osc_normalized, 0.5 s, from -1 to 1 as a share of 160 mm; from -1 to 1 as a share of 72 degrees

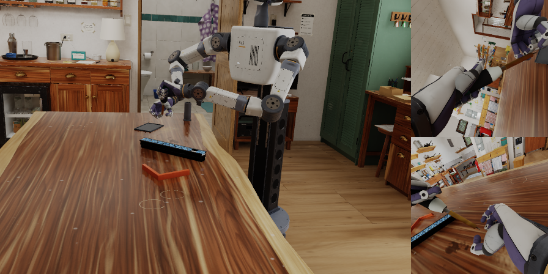R 470 -247 86, 49 69 -53, 82 -58 0, 21, tips 17 22 107, 17 72 107, 6 43 73, -10 40 62, -22 40 57. L 576 -182 196, 67 -50 -55, 17 82 -54, 0, tips 66 -96 78, 21 -32 80, 6 -27 64, -11 -25 55, -27 -28 48. Base. Camera 1831 1252 574, -72 -64 -28, -67 74 5

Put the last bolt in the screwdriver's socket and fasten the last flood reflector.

[0.000, 0.000, 0.000, 0.000, 0.000, 0.000, 0.55, 0.000, 0.000, 0.000, 0.000, 0.000, 0.000, 0.000, 0.000, 0.000, 0.000, 0.000, 0.015, 0.003, -0.008, 0.012, 0.027, 0.038, 0.054, 0.000, 0.000, 0.000, 1.00, 0.000, 0.000, 0.000, 0.000, 0.000, 0.000, 0.000, 0.000, 0.000, 0.000, 0.000, 0.000, 0.000, 0.000, 0.000, 0.000, 0.000, 0.000]
